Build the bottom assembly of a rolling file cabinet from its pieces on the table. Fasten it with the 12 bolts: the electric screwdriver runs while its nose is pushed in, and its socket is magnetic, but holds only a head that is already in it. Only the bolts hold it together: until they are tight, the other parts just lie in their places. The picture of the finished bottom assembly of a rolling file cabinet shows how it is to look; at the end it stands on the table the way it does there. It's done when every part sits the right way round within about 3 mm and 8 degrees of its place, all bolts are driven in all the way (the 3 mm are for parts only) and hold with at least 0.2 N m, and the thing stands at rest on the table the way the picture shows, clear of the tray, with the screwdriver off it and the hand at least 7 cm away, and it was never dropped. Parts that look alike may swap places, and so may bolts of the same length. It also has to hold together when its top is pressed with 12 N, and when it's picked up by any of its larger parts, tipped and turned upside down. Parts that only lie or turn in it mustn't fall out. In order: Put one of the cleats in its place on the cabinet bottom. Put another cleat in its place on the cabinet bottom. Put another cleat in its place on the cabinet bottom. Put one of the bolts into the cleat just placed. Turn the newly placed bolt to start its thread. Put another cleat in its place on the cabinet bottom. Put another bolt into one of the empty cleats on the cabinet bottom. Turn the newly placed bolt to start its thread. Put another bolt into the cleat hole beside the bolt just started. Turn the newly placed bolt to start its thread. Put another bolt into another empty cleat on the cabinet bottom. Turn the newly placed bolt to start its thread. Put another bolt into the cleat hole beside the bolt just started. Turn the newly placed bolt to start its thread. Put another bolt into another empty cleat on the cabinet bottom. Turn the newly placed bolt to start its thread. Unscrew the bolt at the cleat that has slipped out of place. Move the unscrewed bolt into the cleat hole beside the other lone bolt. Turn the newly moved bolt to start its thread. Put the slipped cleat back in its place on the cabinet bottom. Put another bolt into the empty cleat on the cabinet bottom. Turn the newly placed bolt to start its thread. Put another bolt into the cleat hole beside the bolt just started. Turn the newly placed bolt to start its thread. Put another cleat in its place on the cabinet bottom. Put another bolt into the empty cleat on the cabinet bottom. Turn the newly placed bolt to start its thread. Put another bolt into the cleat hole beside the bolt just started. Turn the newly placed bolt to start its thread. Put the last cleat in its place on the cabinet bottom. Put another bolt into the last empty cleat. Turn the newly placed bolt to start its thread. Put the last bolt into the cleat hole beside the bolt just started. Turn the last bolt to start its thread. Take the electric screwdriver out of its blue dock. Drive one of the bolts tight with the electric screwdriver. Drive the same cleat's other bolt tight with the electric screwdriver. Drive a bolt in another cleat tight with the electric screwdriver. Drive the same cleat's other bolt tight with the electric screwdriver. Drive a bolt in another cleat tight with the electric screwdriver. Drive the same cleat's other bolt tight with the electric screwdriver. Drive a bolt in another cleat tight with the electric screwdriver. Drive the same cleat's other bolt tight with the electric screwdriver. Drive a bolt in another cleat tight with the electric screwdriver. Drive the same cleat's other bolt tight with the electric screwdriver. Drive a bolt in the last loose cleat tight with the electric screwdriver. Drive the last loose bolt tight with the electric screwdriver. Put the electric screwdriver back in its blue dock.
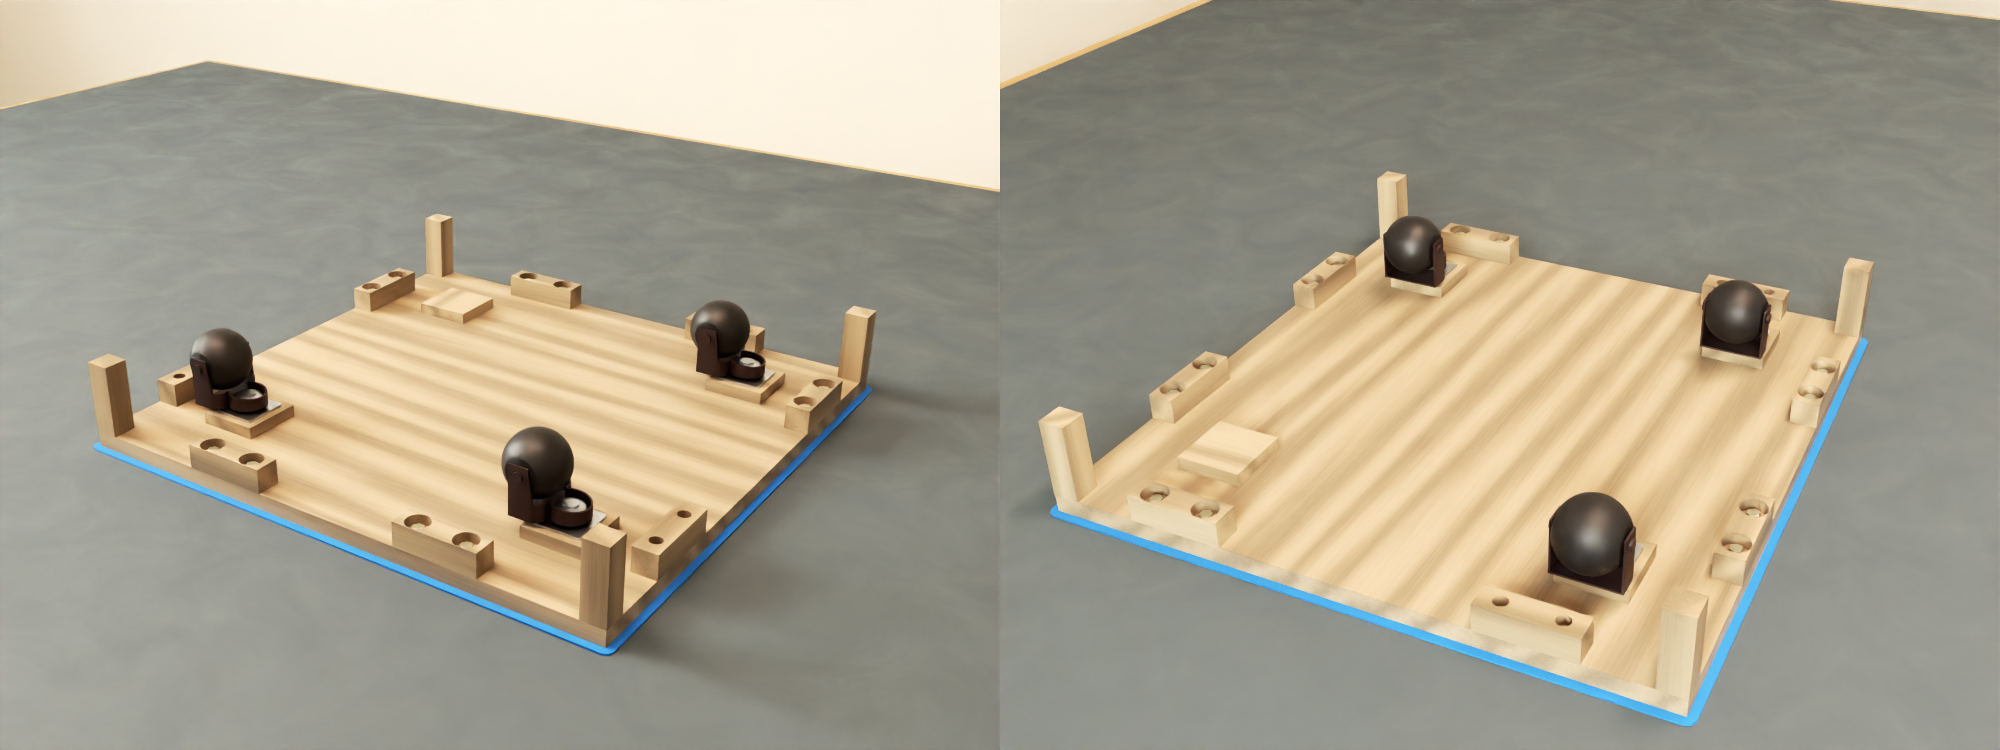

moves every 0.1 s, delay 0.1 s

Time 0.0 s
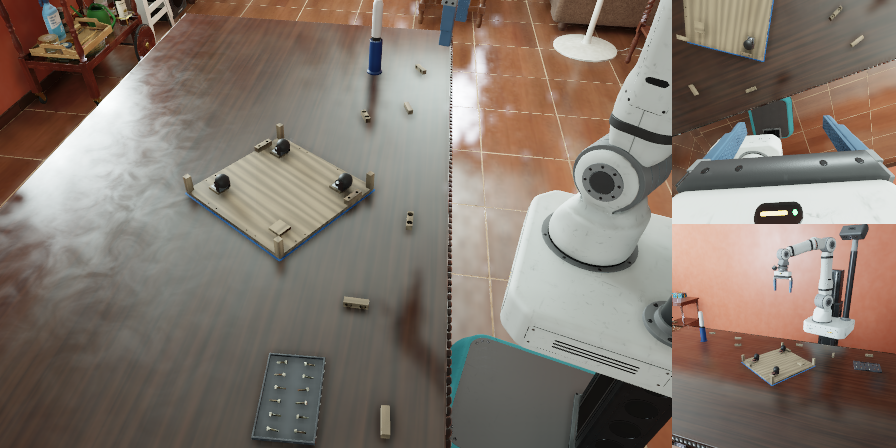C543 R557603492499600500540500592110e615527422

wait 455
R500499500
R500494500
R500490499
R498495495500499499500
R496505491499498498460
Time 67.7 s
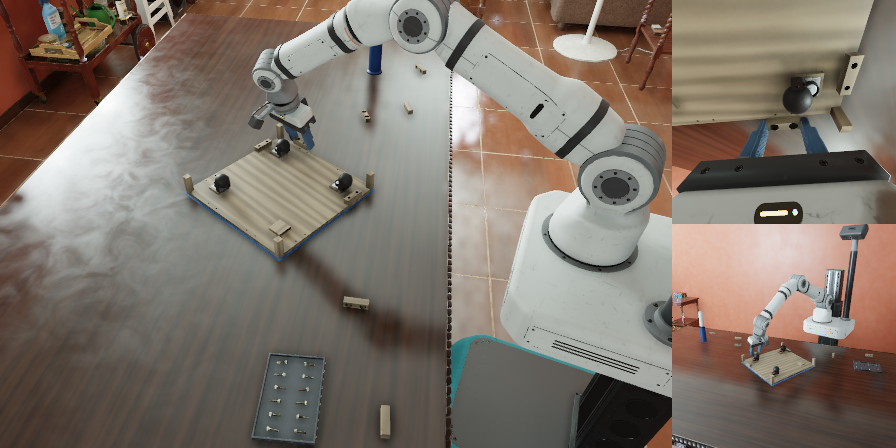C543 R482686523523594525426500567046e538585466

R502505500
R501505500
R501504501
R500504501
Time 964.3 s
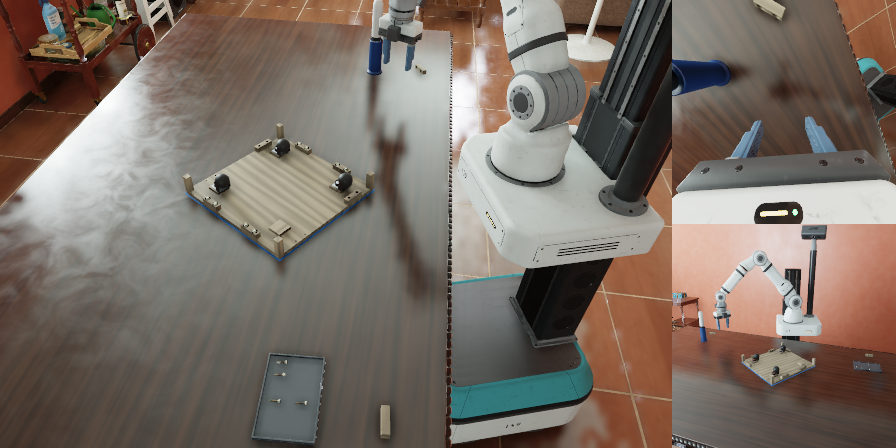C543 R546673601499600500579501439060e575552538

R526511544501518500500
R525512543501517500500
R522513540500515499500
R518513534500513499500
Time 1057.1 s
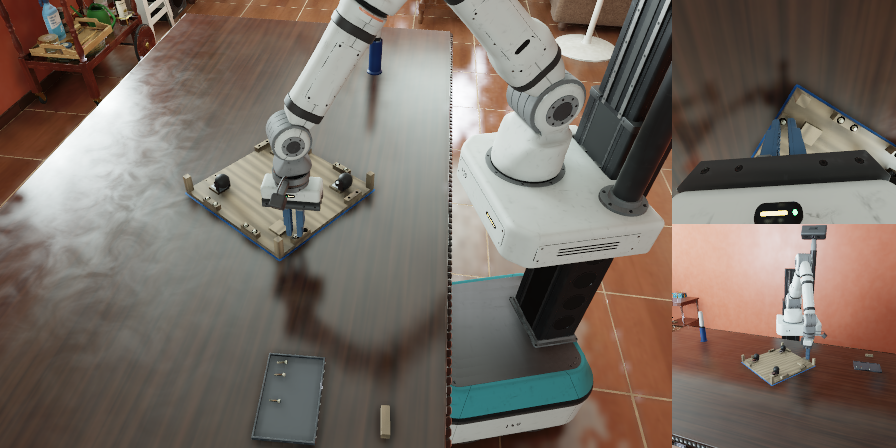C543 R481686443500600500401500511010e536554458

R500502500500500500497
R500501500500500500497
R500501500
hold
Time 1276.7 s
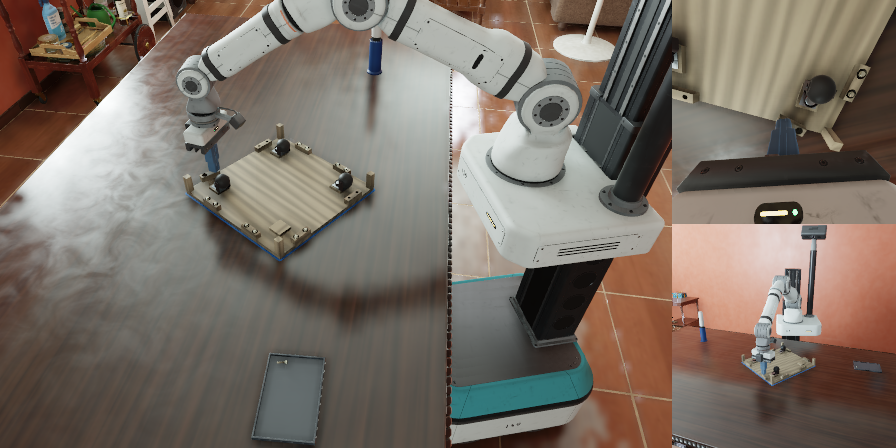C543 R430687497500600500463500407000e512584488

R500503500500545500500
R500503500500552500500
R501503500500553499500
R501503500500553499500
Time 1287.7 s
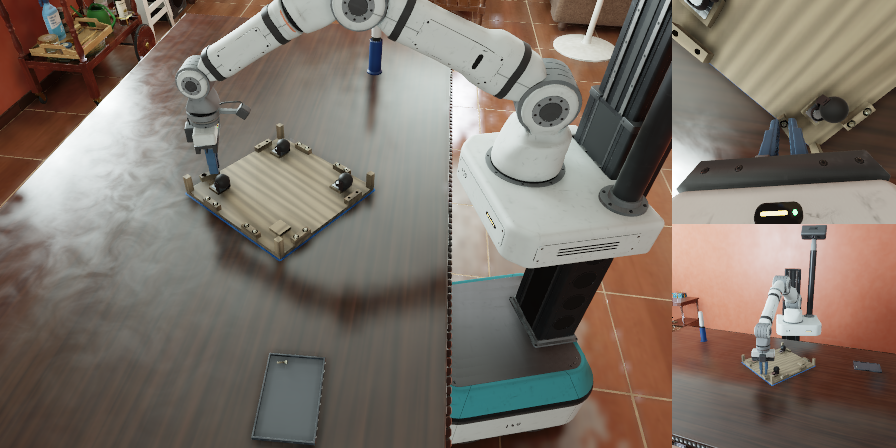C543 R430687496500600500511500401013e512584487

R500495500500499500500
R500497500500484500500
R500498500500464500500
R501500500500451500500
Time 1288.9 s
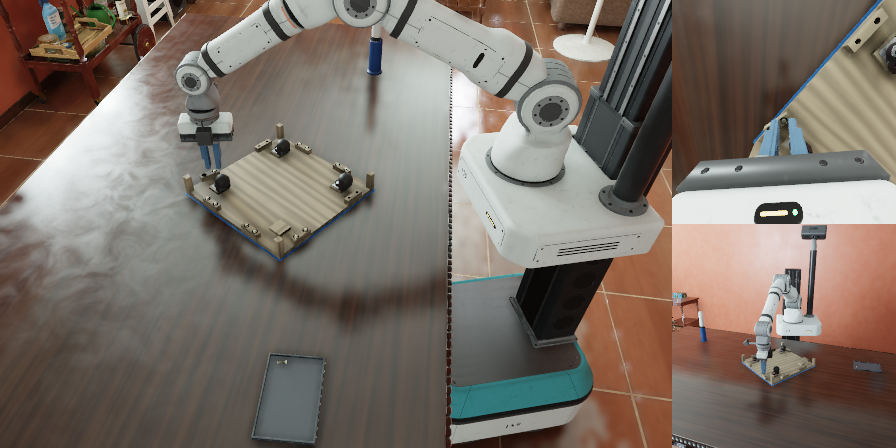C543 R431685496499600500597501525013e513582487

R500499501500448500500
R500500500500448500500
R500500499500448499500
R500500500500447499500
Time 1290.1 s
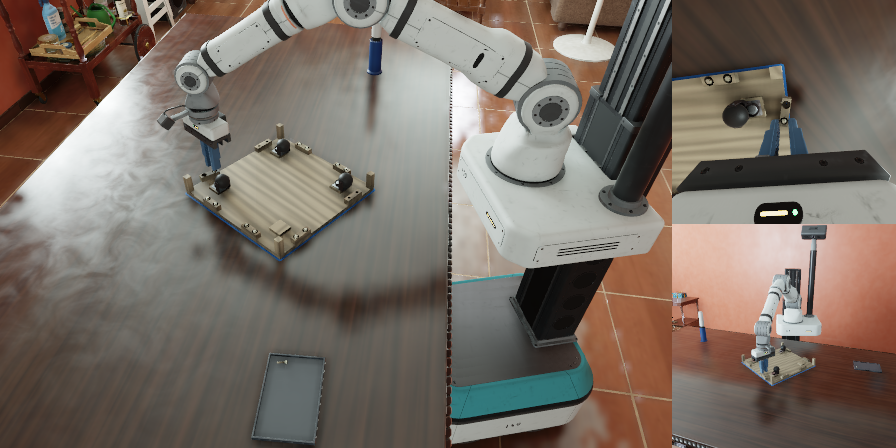C543 R431685497500600499416500554013e513583487

R500500500500484500500
hold
hold
R501499500500500500500
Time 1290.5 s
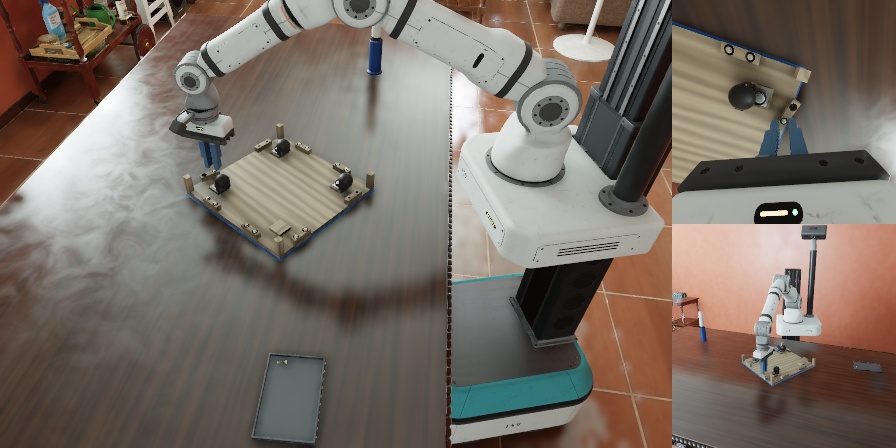C543 R431685497500600500405500533013e513583487

hold
hold
hold
hold
R500500500
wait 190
R500500500500501500515
R499500499500503500500
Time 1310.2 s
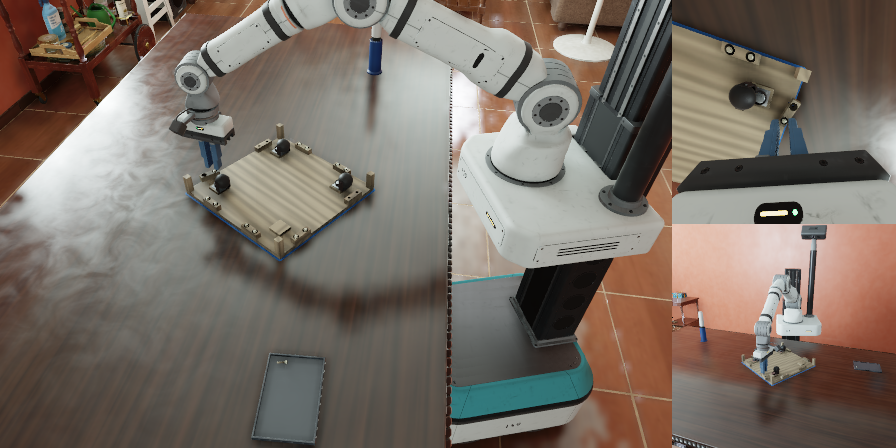C543 R431685497500600500405500533013e513583487

R497500498500505500500
R496500497500508500500
R496500497500509500500
R496500497500509500500
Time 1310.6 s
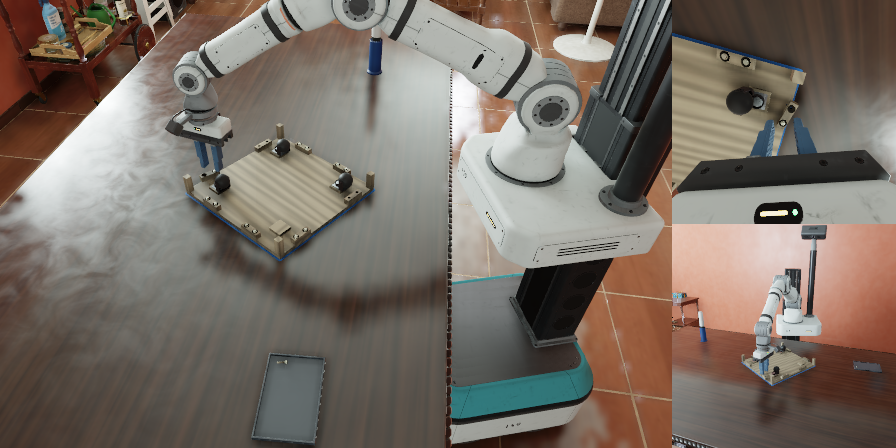C543 R430685496500600499409500541028e512584487

R496500497500510500500
R496500496500510500500
R496500496500509500500
R496501496500509500500
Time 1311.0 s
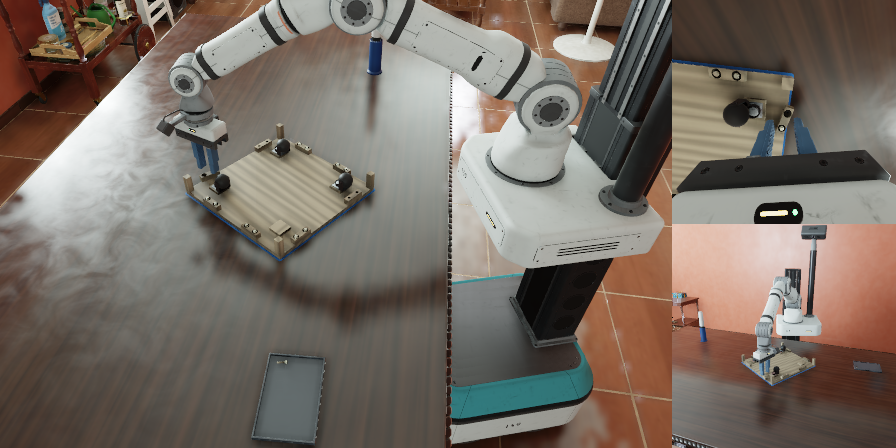C543 R428685495500600499415501552028e511585486

R495501497500509500500
R496502497500509501500
R497503498500507501500
R498504499500504500500
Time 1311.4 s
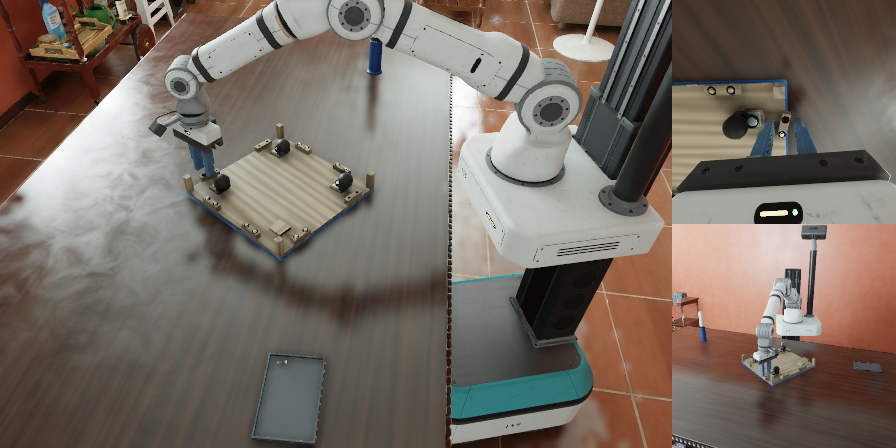C543 R426686493500600499423500564028e510588485

R499506499
R500506499500501500500
R500505500
R500505500
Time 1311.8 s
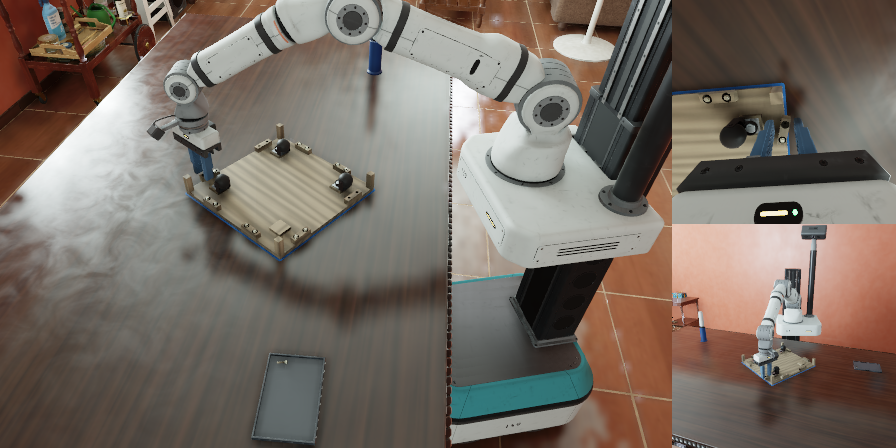C543 R426688493500600499425500566028e510589485

R500504500500500500496
R501502499
R501500499500500500493
R501499499
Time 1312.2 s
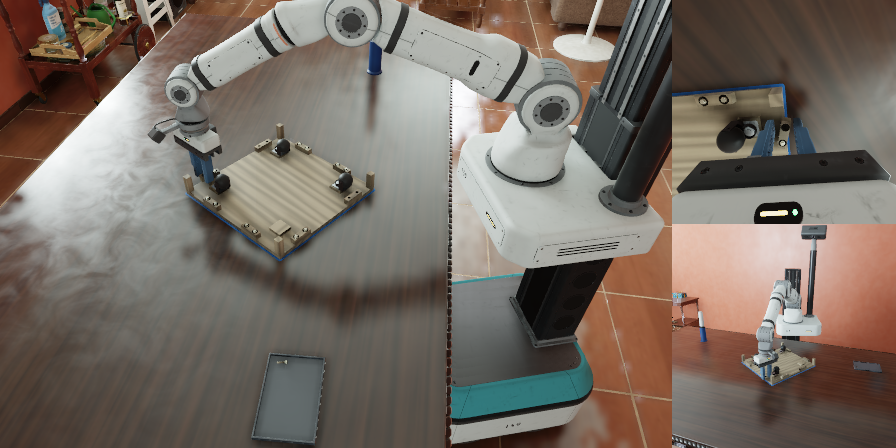C543 R426690492500600499425500567021e509590485

R501499499500500500497
R502500499
hold
hold
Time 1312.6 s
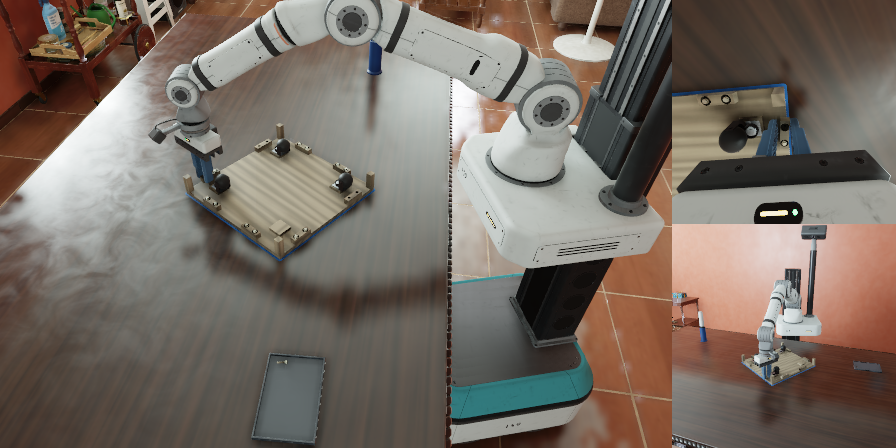C543 R426690492500600499425500567018e509590485

R500499500500500500496
hold
hold
hold
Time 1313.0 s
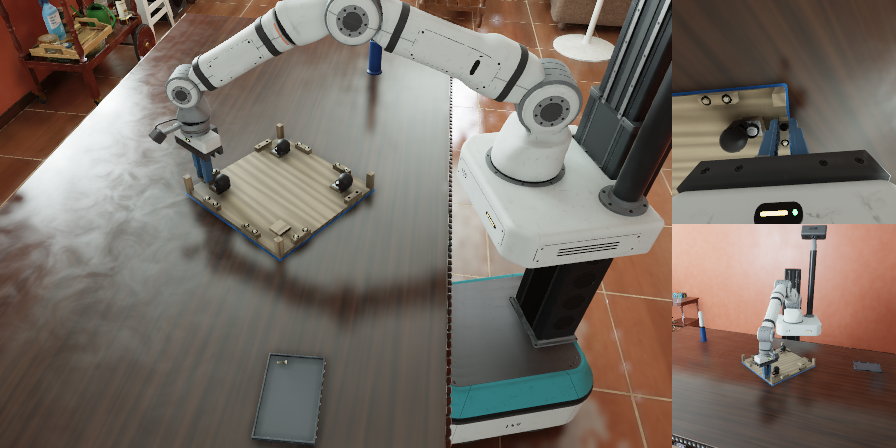C543 R426690492500600499425500567014e509590485

hold
hold
hold
hold
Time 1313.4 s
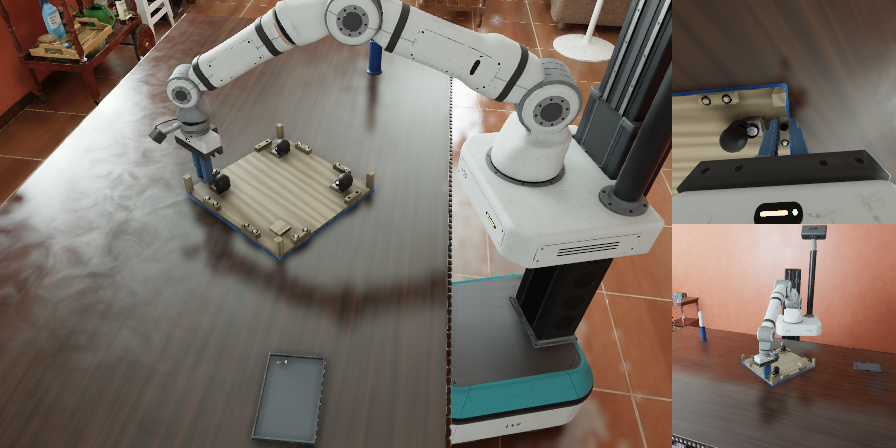C543 R426690492500600499425500567014e509590485

hold
hold
hold
hold
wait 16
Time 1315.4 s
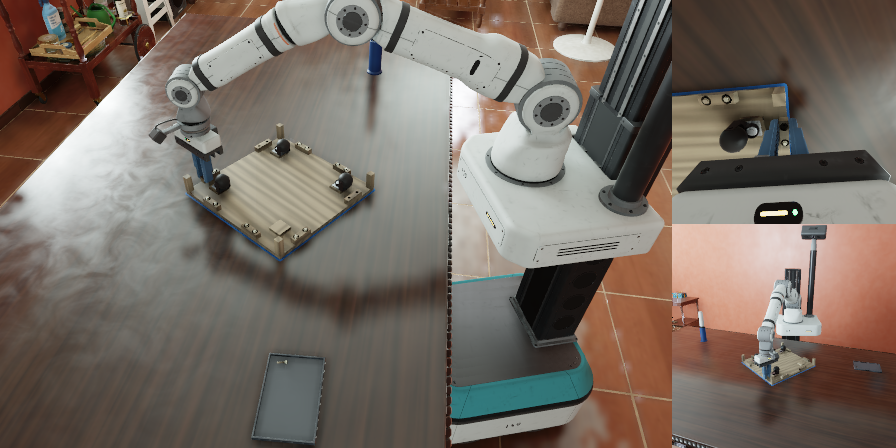C543 R426690492500600499425500567014e509590485

hold
hold
hold
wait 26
R501500500500500500507
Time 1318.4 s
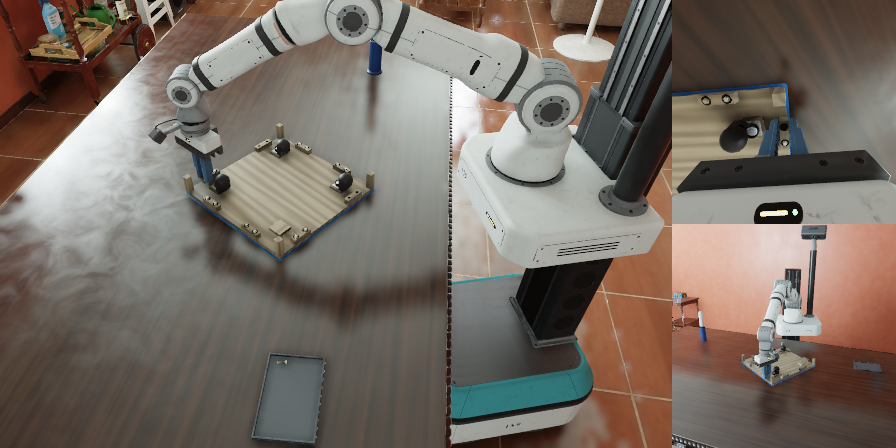C543 R426690492500600499425500567014e509590485

hold
hold
hold
hold
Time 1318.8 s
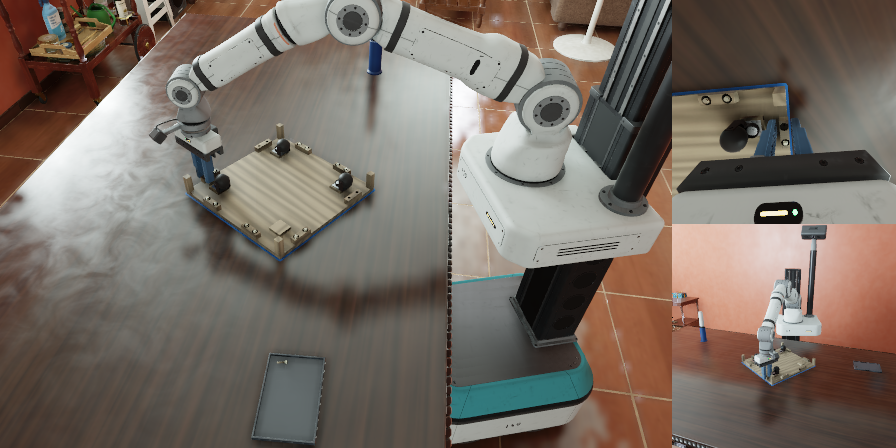C543 R427690492500600499425500567021e509589485

R500498500
R500496500
R500494500
R500494500
hold
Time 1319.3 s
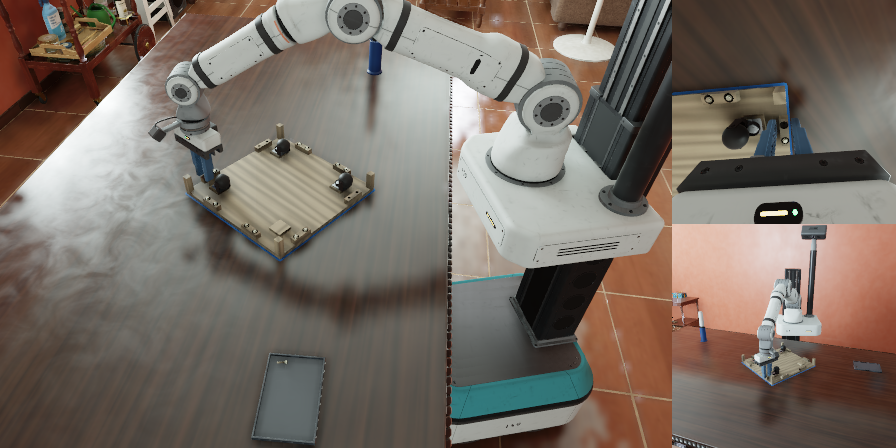C543 R426688492500600499425500567021e510588485

hold
R501500500
hold
hold
hold
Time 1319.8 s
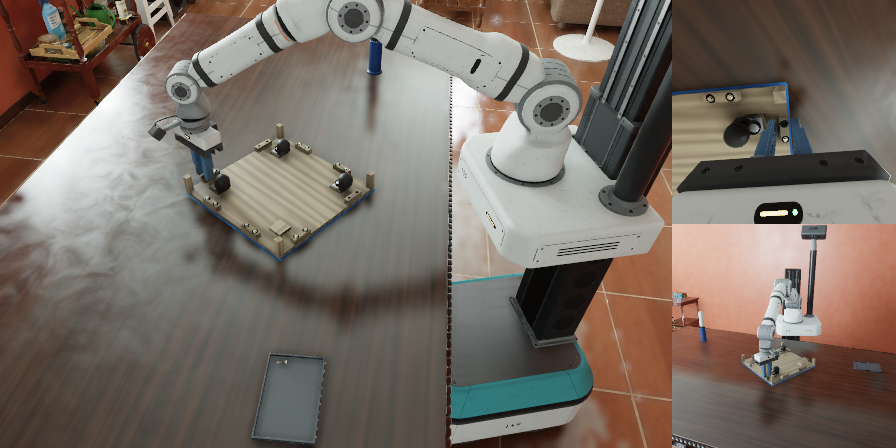C543 R427688492500600499425500567021e510588485

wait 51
R500496500
R500491500
R501485497500499500500
R502482493501497499500
R503485486503493498493
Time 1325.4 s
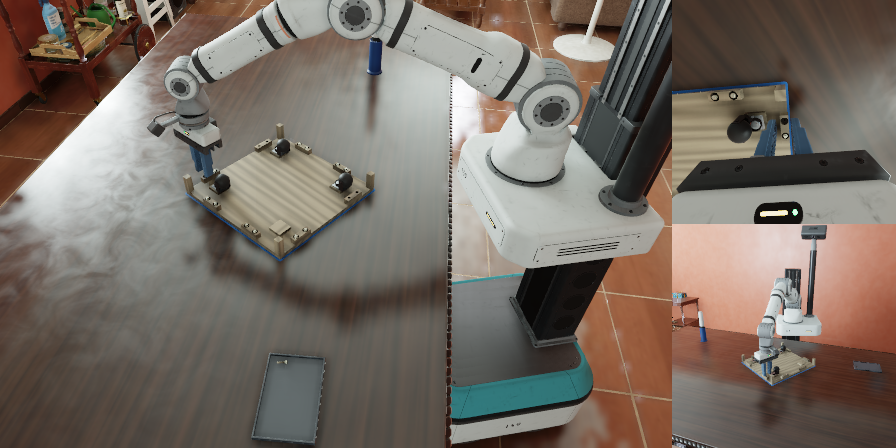C543 R427683491500600500425500566021e511585484

R504491479504488497500
R505495473505485496500
R506495469506484496496
R507496467507483496500
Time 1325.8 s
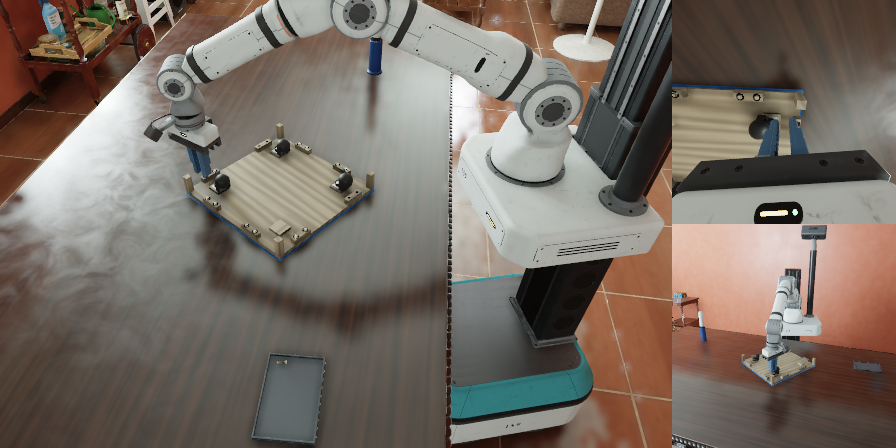C543 R429679482504600506414500551010e512584476

R507497467508483497500
R507499467508483497500
R507499467507483498500
R507499467507483498500
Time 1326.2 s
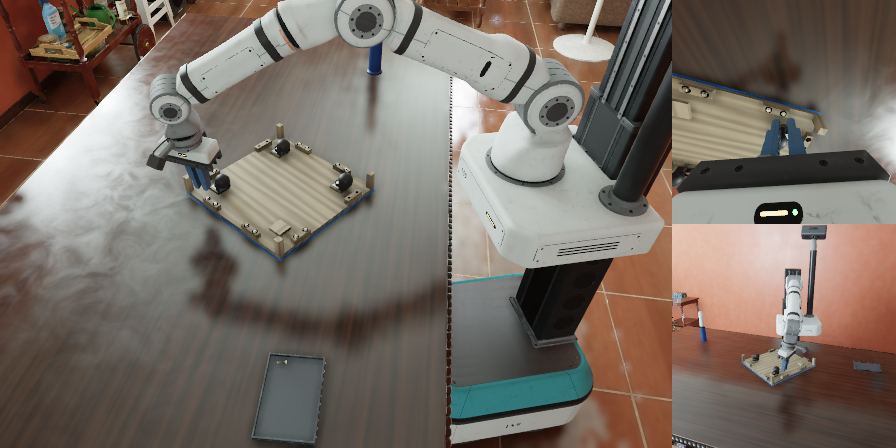C543 R431678467506598519404500528009e513583465

R507498468508483499500
R506499468508483499500
R506500468508483499500
R507500468508483500500
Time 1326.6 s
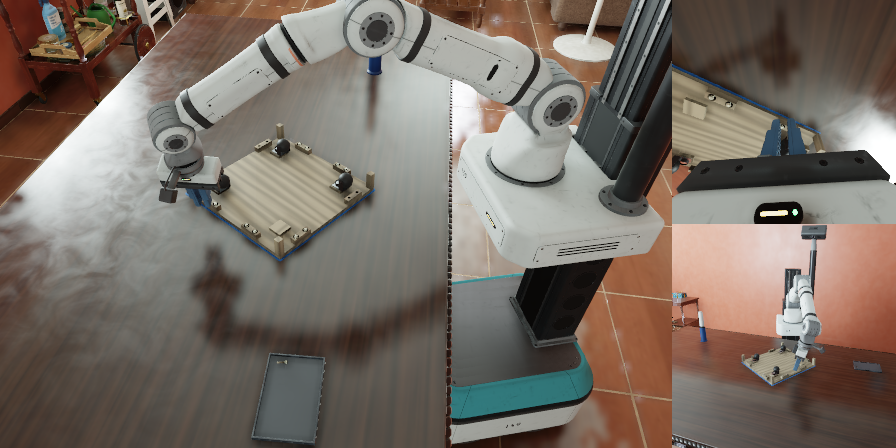C543 R434678454501595531400500503009e515582454

R509499468508483501500
R510498468507483501500
R511499469507483501500
R512499470507483502500
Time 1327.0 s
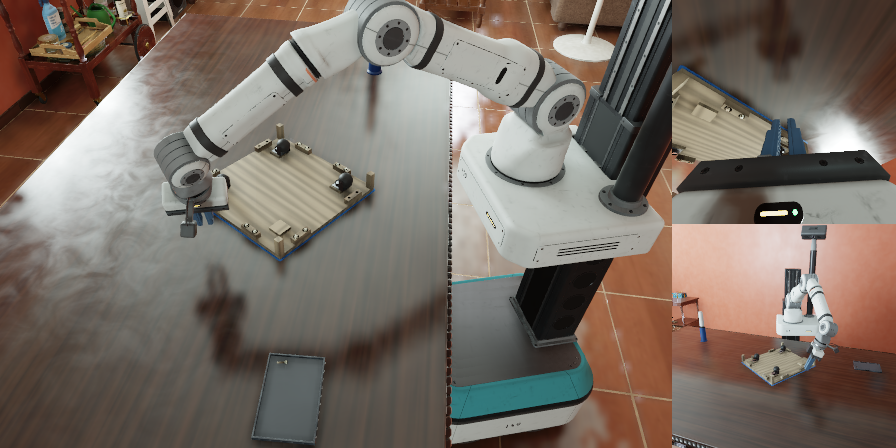C543 R438678440491591541403500477009e520580444

R514498469508483503500
R515497468507483504500
R515498468507483504500
R516499469507483504500
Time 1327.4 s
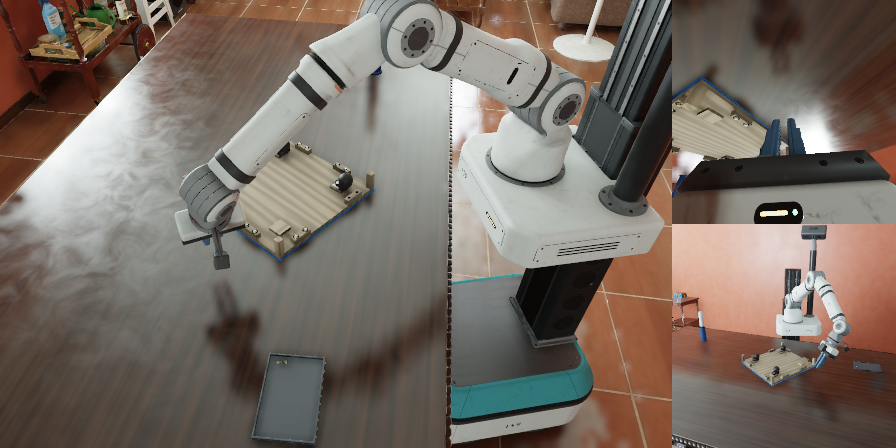C543 R443677428477586546410500456009e526576437

R518500470506483504500
R519500470506482504500
R520499470506483505500
R521499470505483506500
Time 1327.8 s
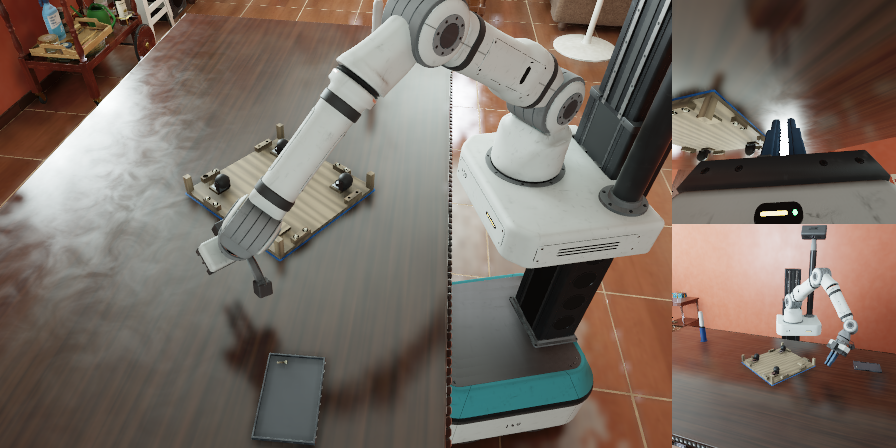C543 R450677415460579546424500434009e533572429

R522499471505483506500
R524498471505483506500
R525499470504483506500
R525499470504483507500
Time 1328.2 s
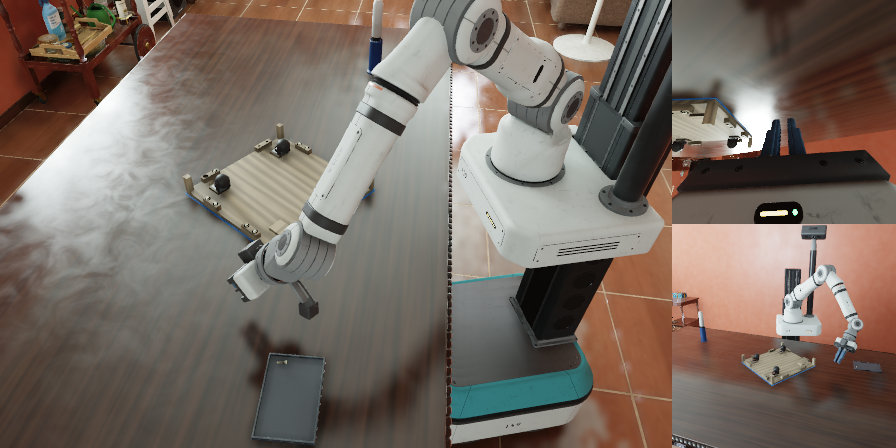C543 R459676402443571540443500418009e542568423

R526498471504483507500
R527499470503483507500
R526501469502483507500
R525503469502483507500
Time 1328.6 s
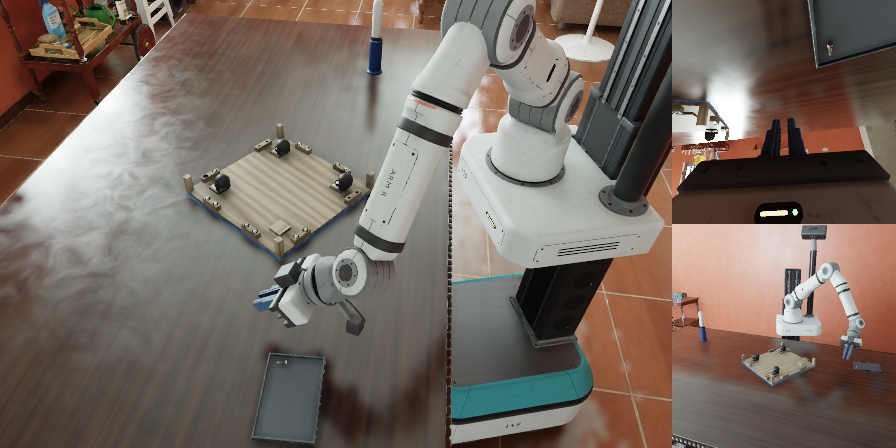C543 R472676387425562525469500405009e553565416

R523505470501484507500
R521507473501485507500
R519510477501487506500
R516514483500490504500
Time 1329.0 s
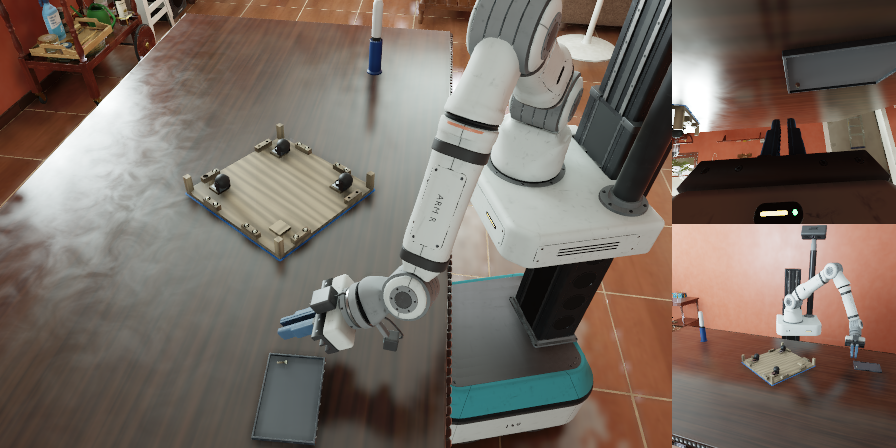C543 R482678375416553508491501400009e558568410

R510516488500494502500
R505516494500497501500
R502514498
R501508501
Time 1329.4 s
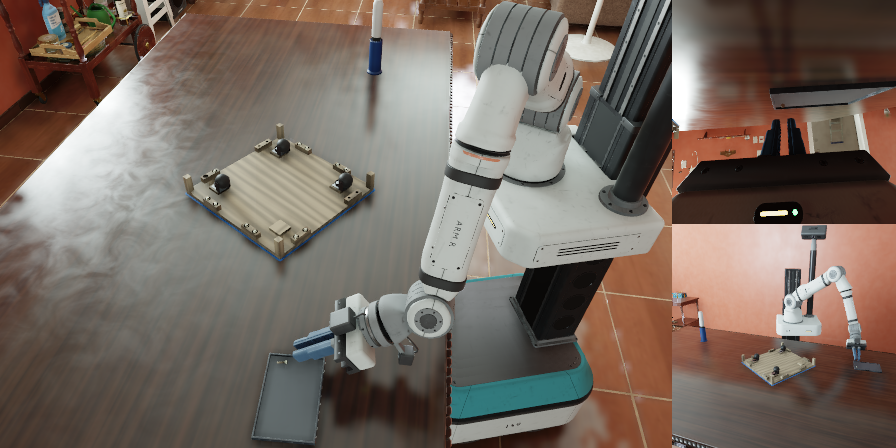C543 R485685371414550501499501400009e558573406

R500503501
hold
hold
hold
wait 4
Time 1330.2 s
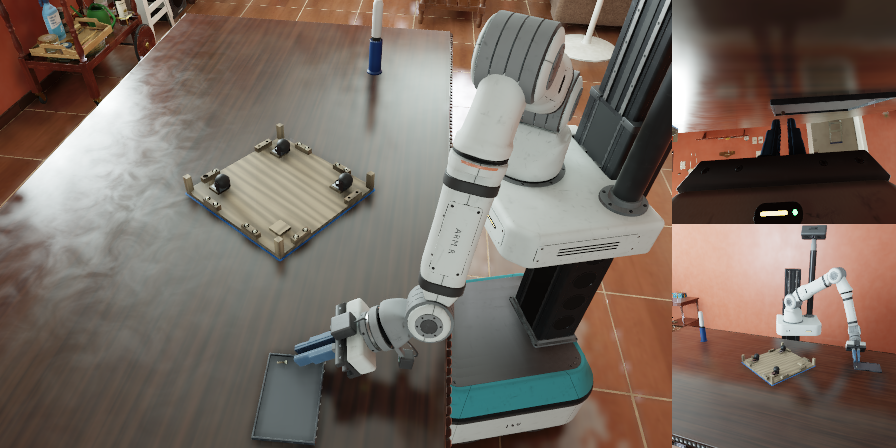C543 R485686371414550501499500400009e558573405

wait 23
R499500500500501500500
R497500501500503500500
R496500501500504500500
R495501501500504500500
R496501501500504500500
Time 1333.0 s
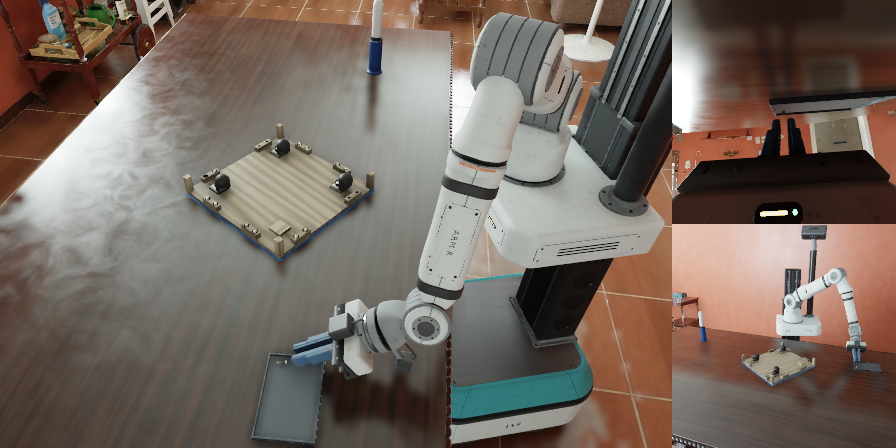C543 R484686371414551504495500400009e557574405

R496501501500504500500
R496501500500504501500
R495501500500505501500
R495501500500504500500
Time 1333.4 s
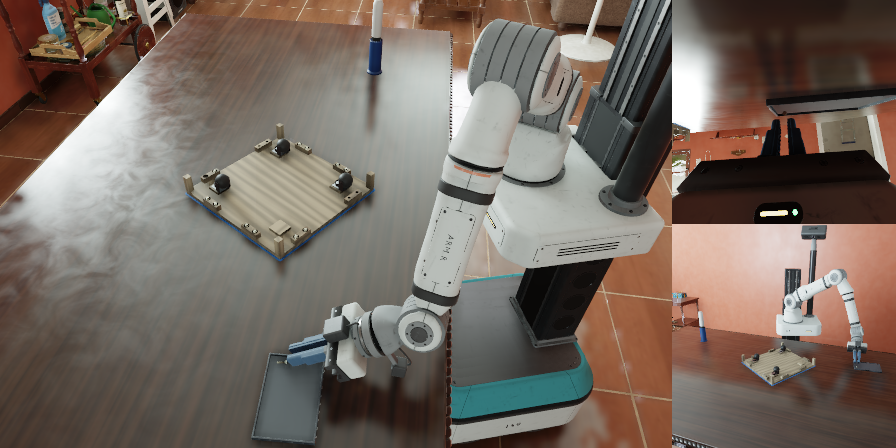C543 R482687371414550510489500401009e557577404

R495502501500504500500
R495502501500503500500
R496502501500503500500
R496502501
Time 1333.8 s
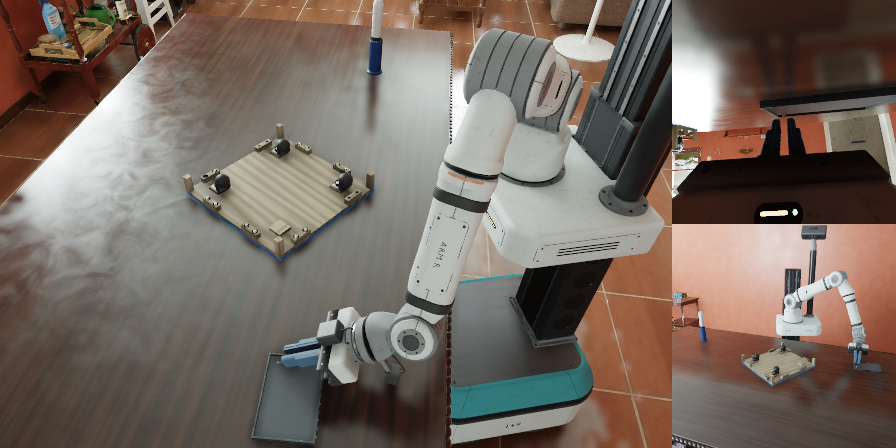C543 R480688372415550514484500401009e556579403

R497503501500501500500
R498503499
R499501497
R500500497
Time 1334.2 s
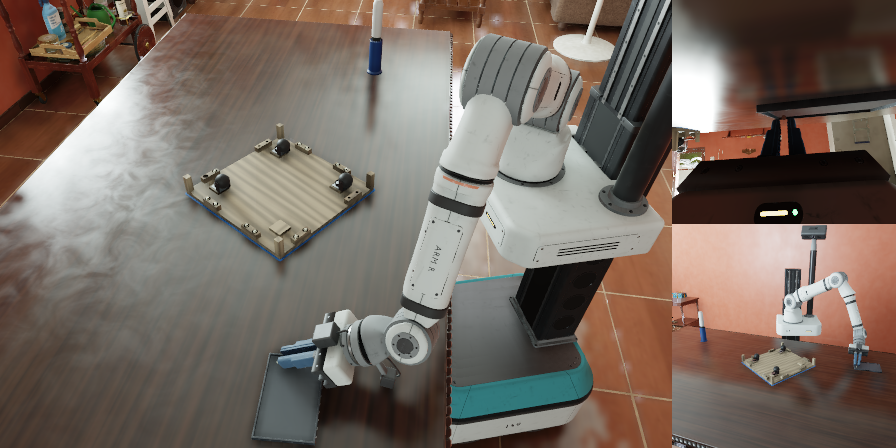C543 R479689372415550516482500402009e555580403

hold
hold
R500500500
R500501499
